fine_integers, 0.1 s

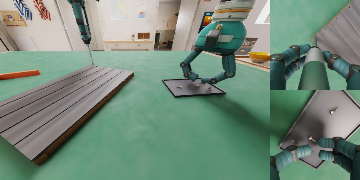R 429 -199 19, 3 3 -100, 69 72 4, 10, tips 0 -14 129, 12 13 131, -12 13 131. L 585 185 134, 1 0 -100, -94 -35 -1, 19, tips 0 20 145, 12 -15 147, -12 -16 146. Base. Camera 181 -1 146, 84 -1 -54, -1 -100 0
42899,-19874,1872,11594,29043,521,971,0,-1406,12926,1151,1254,13097,-1152,1295,13059,58452,18490,13361,-25735,17927,-171,1879,0,2016,14480,1151,-1525,14661,-1152,-1622,14551,0,0,0

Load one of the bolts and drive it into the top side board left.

42937,-19871,1854,11596,29047,517,991,0,-1384,12949,1151,1265,13091,-1152,1265,13076,58467,18500,12960,-25737,17946,-186,385,0,-692,13278,1152,504,13737,-1152,1023,13196,-3,10,0
